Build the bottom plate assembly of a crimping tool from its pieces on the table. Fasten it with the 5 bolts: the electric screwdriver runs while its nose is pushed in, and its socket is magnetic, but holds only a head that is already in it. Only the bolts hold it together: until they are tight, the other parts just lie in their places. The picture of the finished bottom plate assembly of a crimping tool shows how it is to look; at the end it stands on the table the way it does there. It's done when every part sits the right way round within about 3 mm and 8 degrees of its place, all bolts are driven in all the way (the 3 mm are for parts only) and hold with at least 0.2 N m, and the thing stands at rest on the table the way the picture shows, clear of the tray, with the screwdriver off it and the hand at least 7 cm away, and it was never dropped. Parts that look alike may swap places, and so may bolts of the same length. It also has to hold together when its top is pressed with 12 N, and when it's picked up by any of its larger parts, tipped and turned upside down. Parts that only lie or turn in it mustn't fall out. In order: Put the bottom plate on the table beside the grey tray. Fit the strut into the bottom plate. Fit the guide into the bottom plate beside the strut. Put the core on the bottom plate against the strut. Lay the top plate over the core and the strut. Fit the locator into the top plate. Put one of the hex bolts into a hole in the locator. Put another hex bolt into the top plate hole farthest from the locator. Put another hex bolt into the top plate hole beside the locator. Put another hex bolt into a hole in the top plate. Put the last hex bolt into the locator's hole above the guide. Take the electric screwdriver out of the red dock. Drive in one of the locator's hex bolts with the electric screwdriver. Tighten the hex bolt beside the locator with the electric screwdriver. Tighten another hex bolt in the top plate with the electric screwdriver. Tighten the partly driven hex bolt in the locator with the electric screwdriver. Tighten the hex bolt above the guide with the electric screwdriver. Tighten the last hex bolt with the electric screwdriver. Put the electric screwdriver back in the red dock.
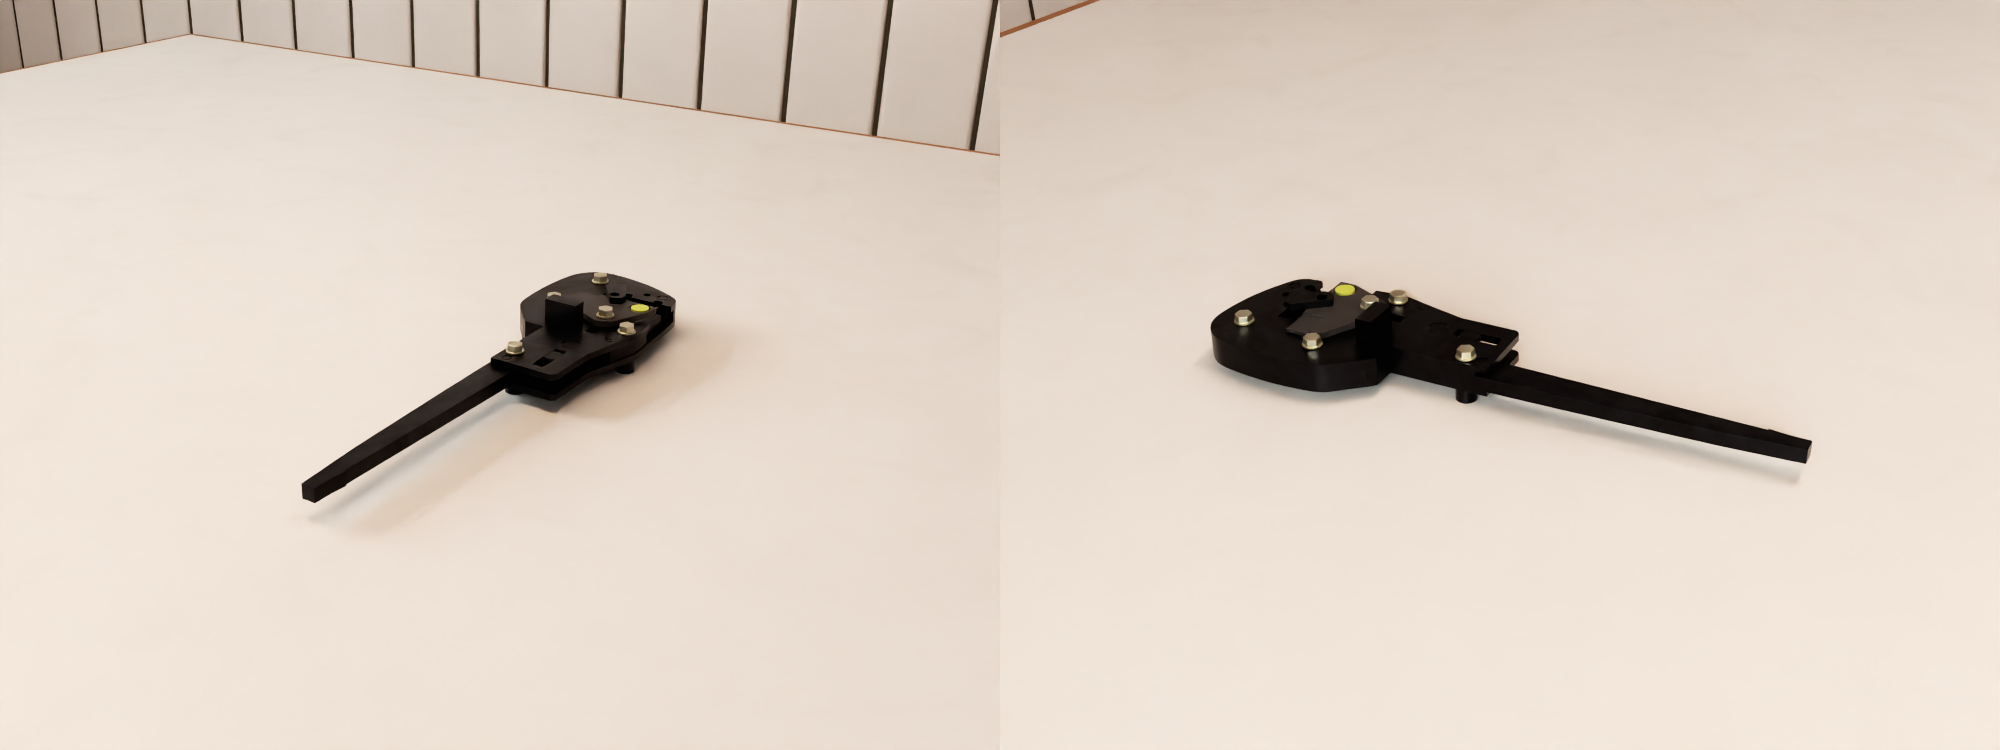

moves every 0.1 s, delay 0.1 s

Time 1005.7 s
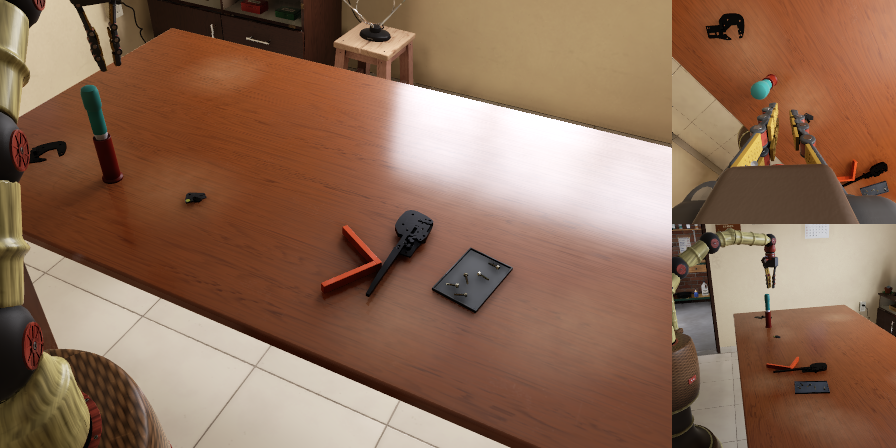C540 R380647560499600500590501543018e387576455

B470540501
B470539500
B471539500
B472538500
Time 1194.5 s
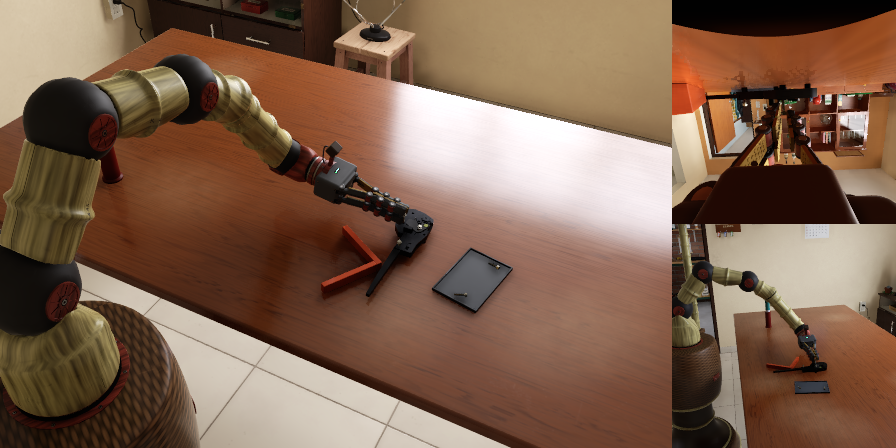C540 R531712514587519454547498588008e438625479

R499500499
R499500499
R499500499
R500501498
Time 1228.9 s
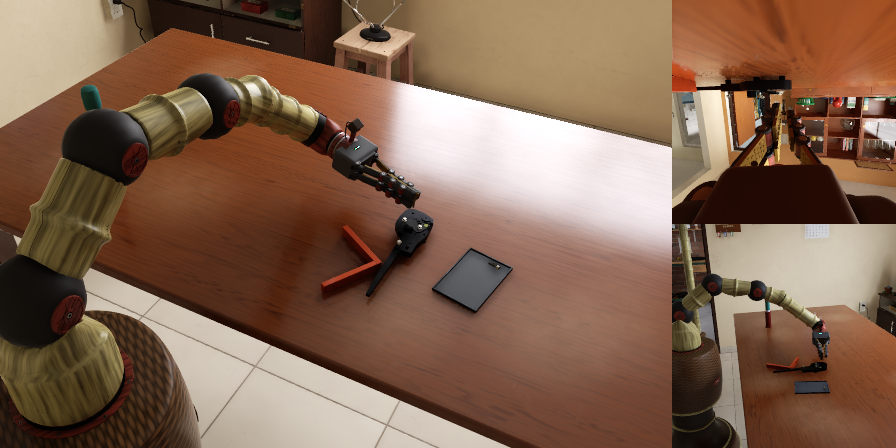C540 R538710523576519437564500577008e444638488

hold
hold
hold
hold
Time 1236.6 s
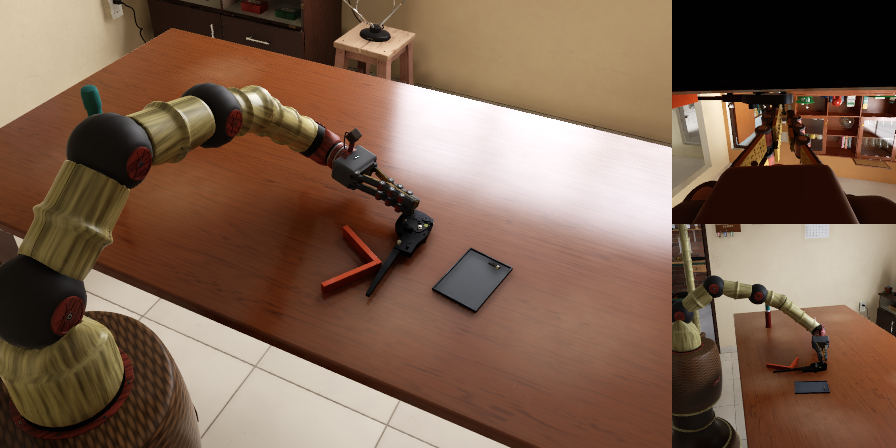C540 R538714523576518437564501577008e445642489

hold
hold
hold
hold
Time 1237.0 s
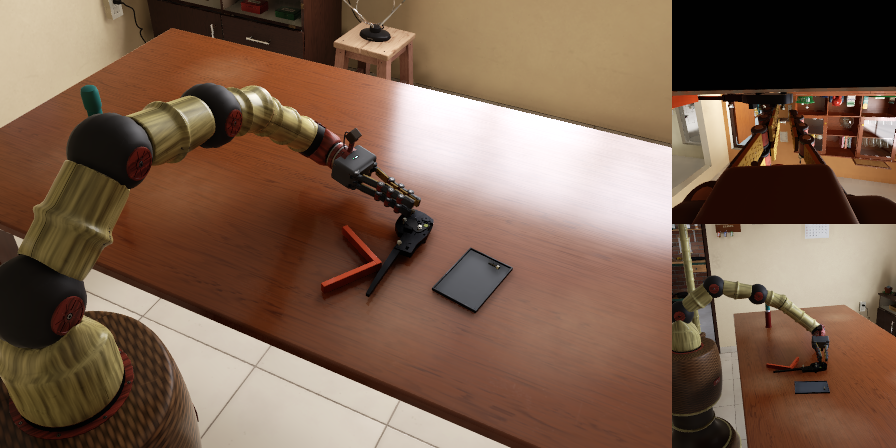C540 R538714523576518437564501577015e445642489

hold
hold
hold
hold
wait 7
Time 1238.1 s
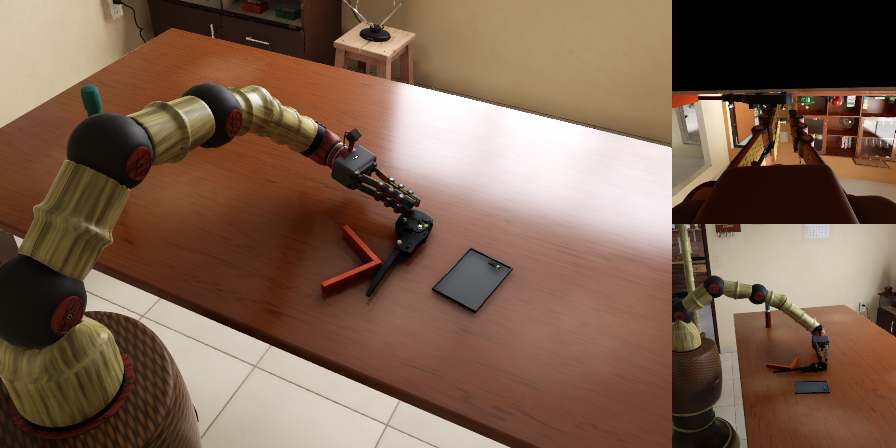C540 R538714523576518437564501577015e445642489

hold
hold
hold
hold
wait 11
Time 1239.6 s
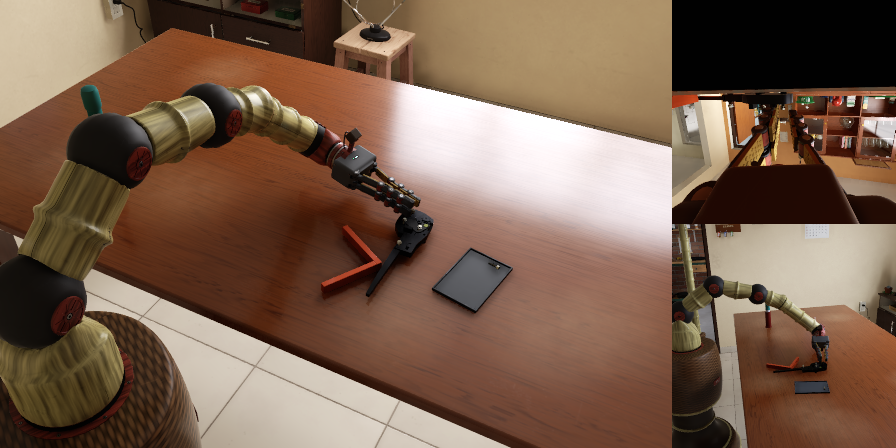C540 R538714523576518437564501577015e445642489

hold
hold
hold
hold
hold
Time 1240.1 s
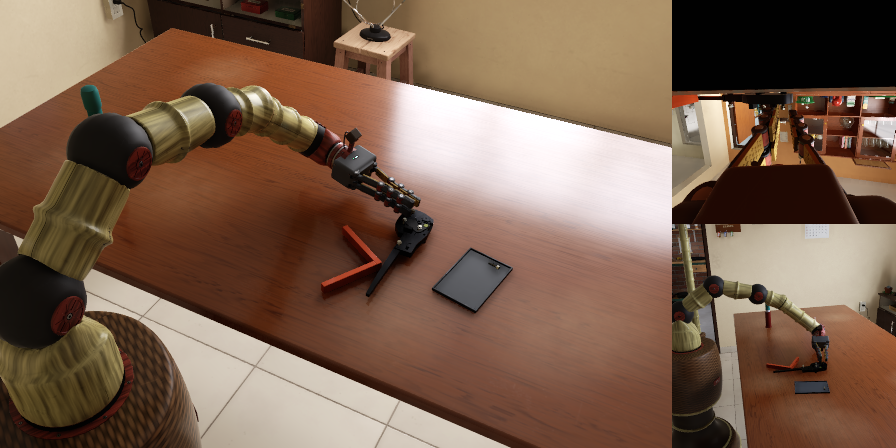C540 R538714523576518437564501577015e445642489

hold
hold
hold
hold
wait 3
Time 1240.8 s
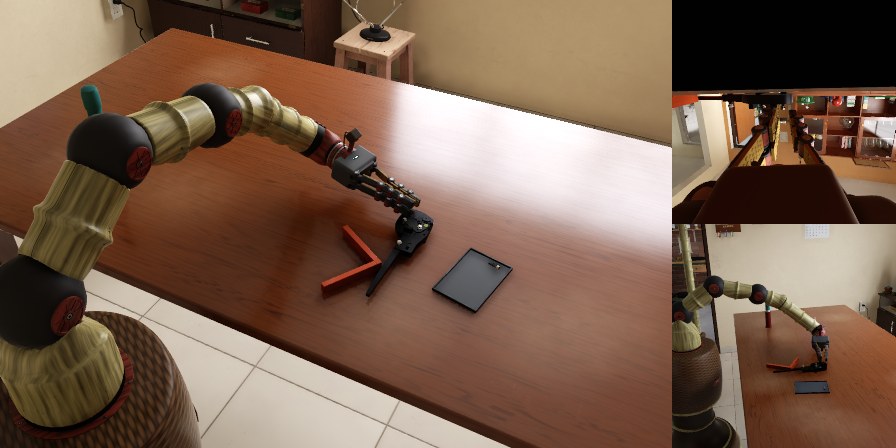C540 R538714523576518437564501577015e445642489

hold
hold
hold
hold
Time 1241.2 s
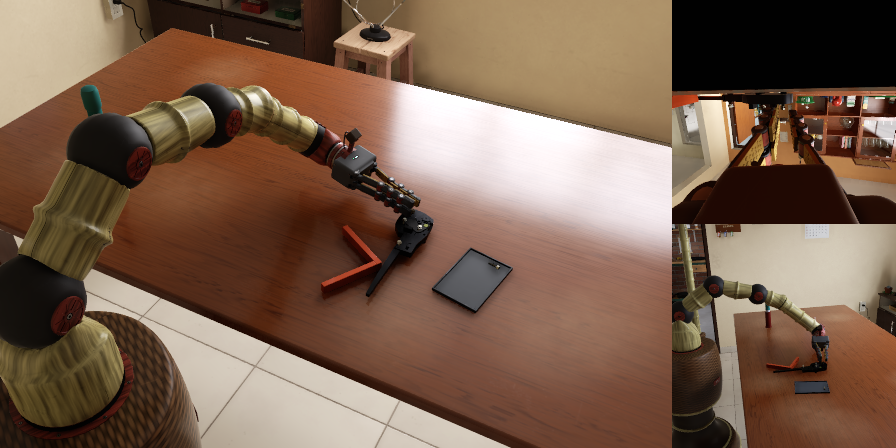C540 R538714523576518437564501577015e445642489

hold
hold
hold
hold
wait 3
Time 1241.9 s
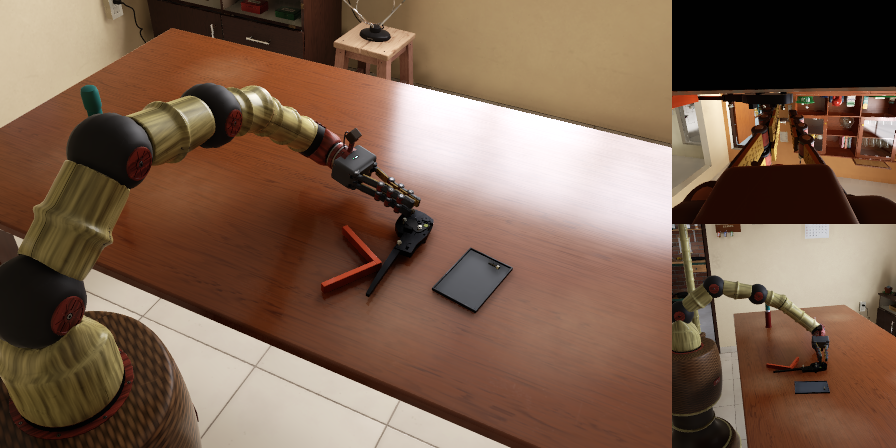C540 R538714523576518437564501577015e445642489

hold
hold
hold
hold
hold
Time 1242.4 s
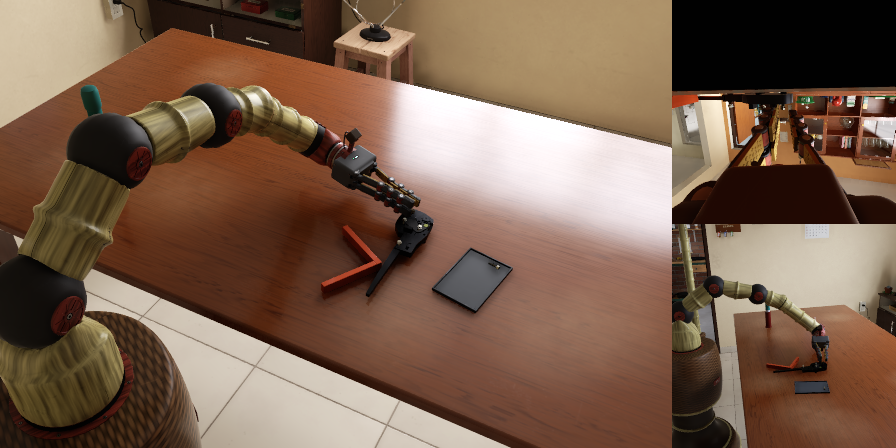C540 R538714523576518437564501577015e445642489

hold
hold
hold
hold
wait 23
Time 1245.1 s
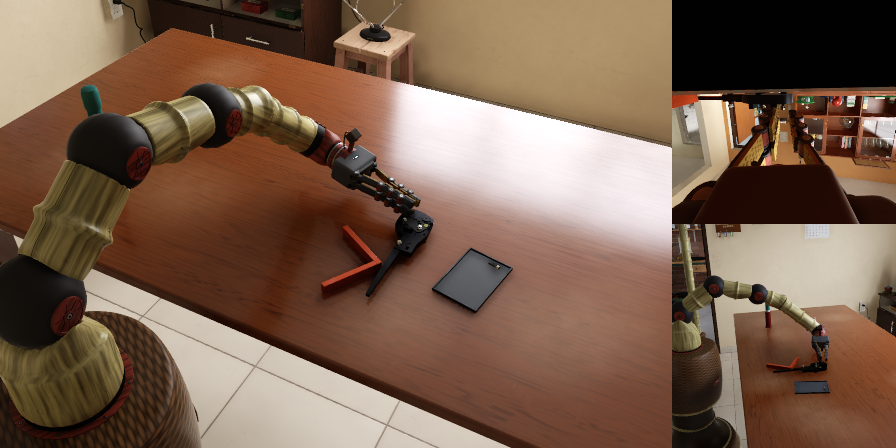C540 R538714523576518437564501577015e445642489

R499498499
R498497500
R495494502
R493491504
R493486504
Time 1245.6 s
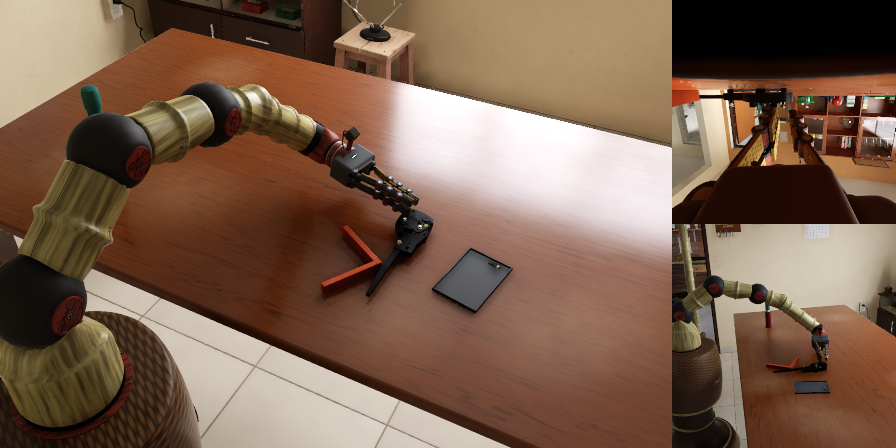C540 R536712524576518437564501577015e444641489

R493482504501500501500
R499481498504500504500
R506484490508501508500
R518489479514501515500
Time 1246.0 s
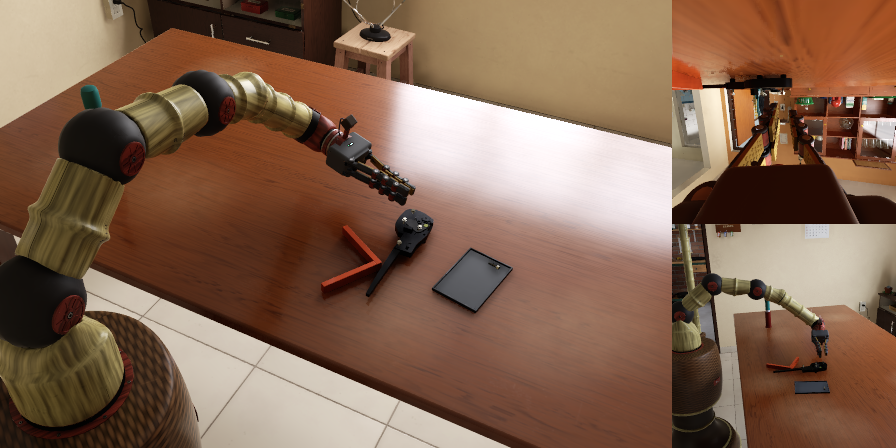C540 R536706524574525438564500577015e443632487

R526496470520501521500
R532499463524502526500
R534502459526502529500
R535501460527502530500
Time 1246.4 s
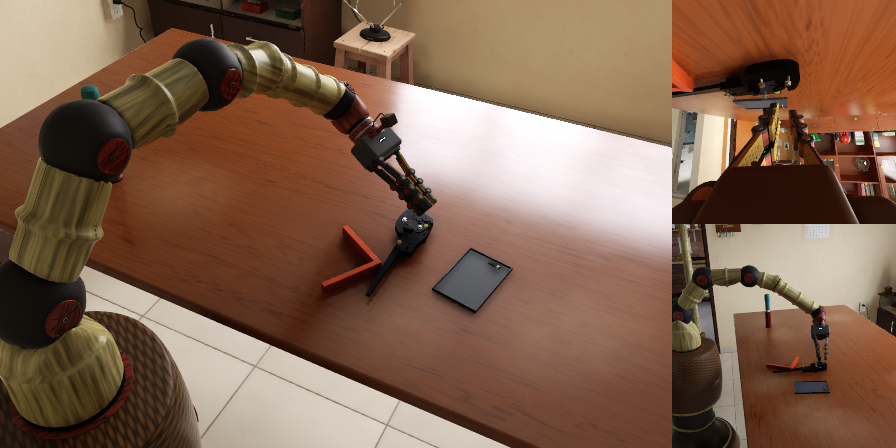C540 R549706510557566451566499575015e452611470

R534501460527502529500
R534501462525502528500
R534501462524502528500
R531502467522502525500
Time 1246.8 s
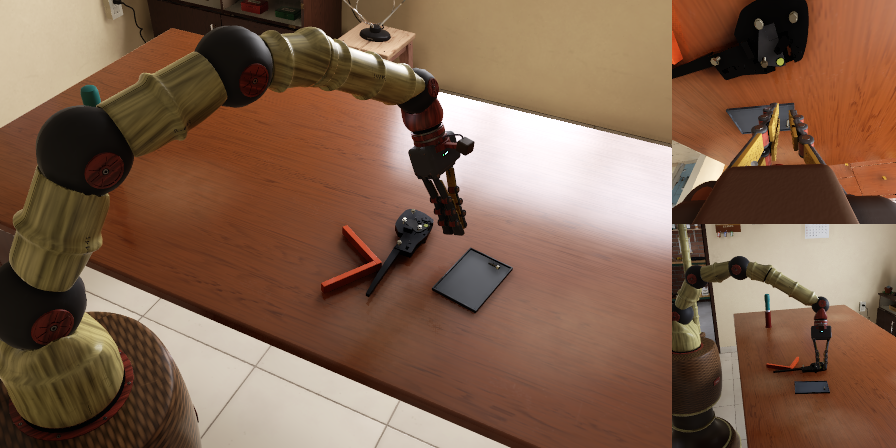C540 R563706494523595479569499573015e467602451

R526503472519502522500
R517503480514501516500
R509502487509500509500
R502501494504500504500
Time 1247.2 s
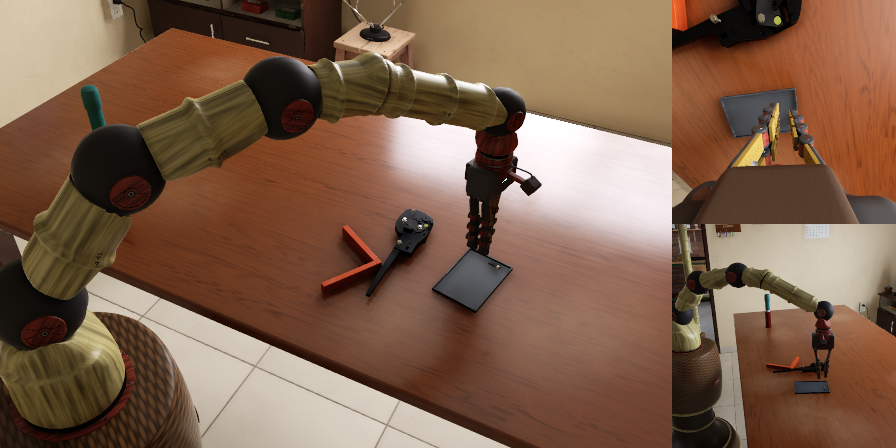C540 R573708485500600500570500571015e480608441

hold
hold
hold
hold
R499499499
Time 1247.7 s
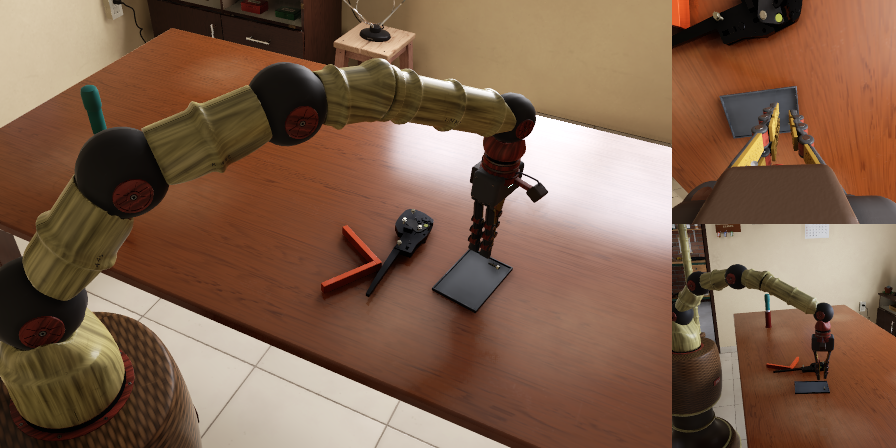C540 R573708485499600501570500571015e481608440

hold
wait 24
R501500498
R503502495
R507504491500501500500
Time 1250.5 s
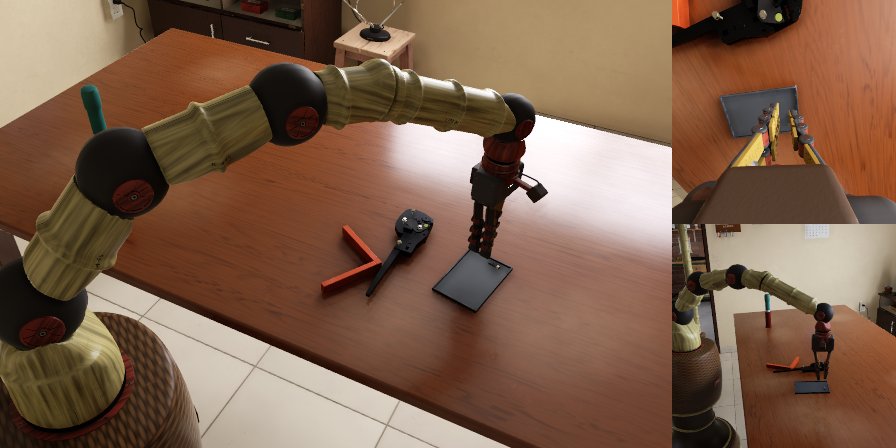C540 R573709484499600501570500571015e482609440

R511506488
R511508488500501500500
R509511490
R505510493
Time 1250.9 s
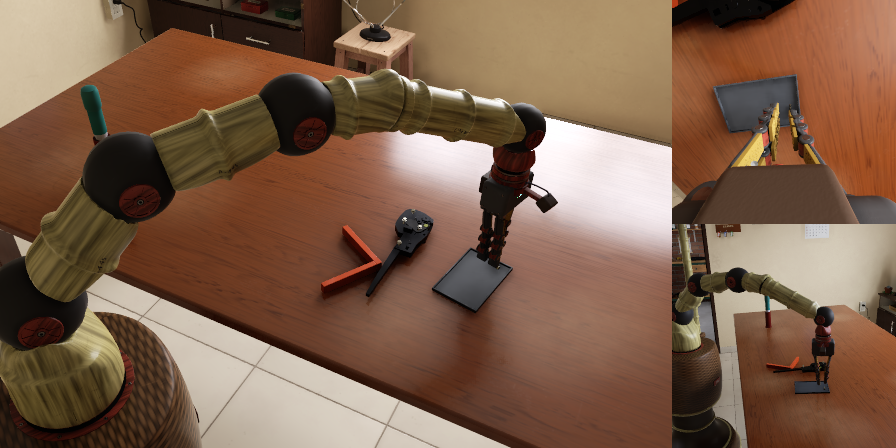C540 R577712480498600501571501570015e485613439

R502507496
R499504499
R499502500
R499501500
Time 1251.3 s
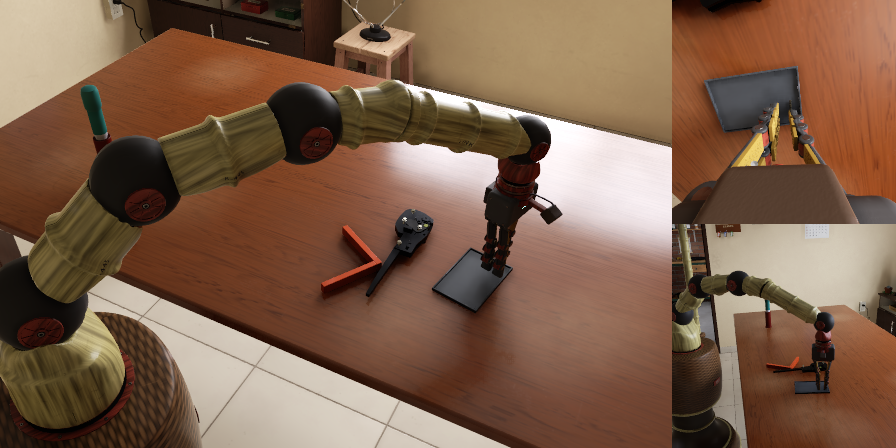C540 R579716479499600501571501570015e486615438

R499500499
hold
hold
hold
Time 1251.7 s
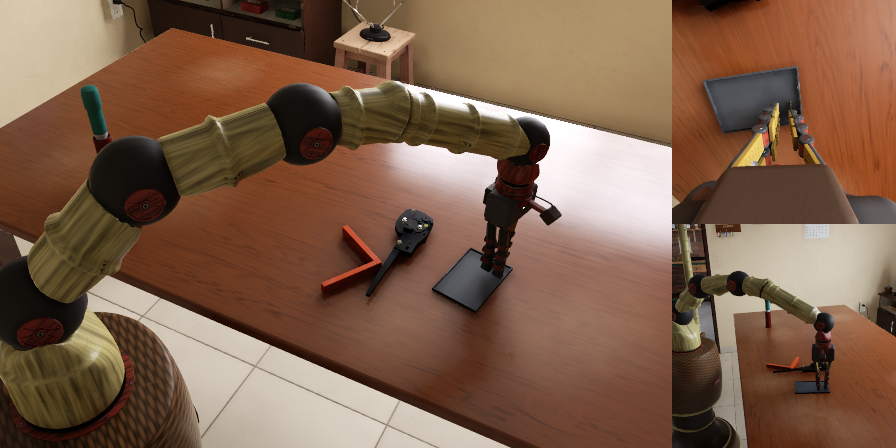C540 R579716479499600501571500570015e486615438

hold
hold
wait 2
R498500499
R497501499
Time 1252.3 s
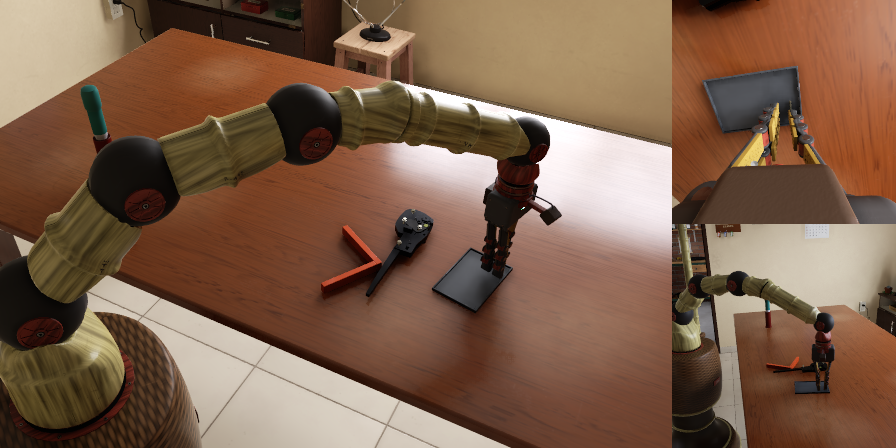C540 R579716479499600501571500570015e486615438

R496501497
R494501495
R492501493
R491500492
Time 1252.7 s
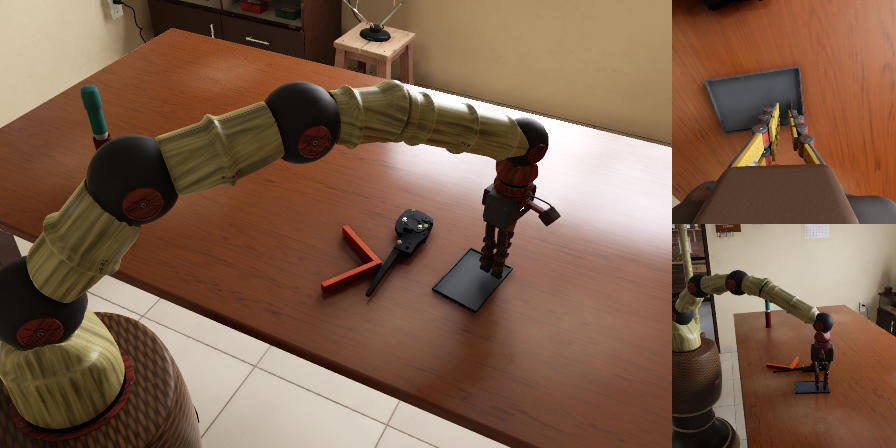C540 R578716478499600501571500570015e485613437

R492498494
R495493496
R498488498
R499484499
